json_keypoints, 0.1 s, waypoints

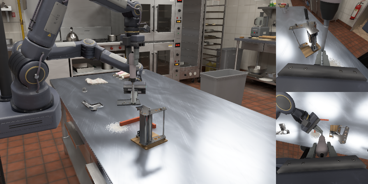R 494 -165 335, 1 0 -100, 32 -95 0, 35. L 502 -155 137, -43 -74 -52, -86 51 0, 2. Base. Camera 33 -1149 529, 43 86 -30, 89 -45 0
{"right": {"points": [493.8, -165.0, 454.9, 485.6, -139.4, 334.8, 503.3, -191.2, 335.0]}, "left": {"points": [554.1, -66.2, 199.0, 492.7, -149.3, 137.0, 511.5, -160.3, 137.0]}, "base": [0.0, 0.0, 0.000]}

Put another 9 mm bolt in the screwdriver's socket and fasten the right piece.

{"right": {"points": [493.0, -165.1, 455.8, 490.9, -155.0, 335.8, 497.3, -173.9, 335.8]}, "left": {"points": [553.6, -66.0, 199.0, 489.1, -147.0, 136.6, 514.8, -162.0, 136.5]}, "base": [0.0, 0.7, 0.000]}
